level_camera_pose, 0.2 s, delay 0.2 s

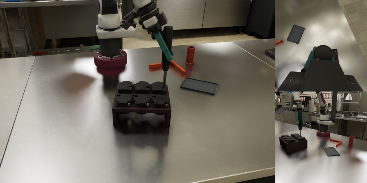R 108 313 772, 49 87 -11, -20 -1 -98, 30. Camera 531, 0 51 86, 100 -1 0
R527578443549587489480499402030

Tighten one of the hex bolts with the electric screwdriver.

R527577443548587489480498402001
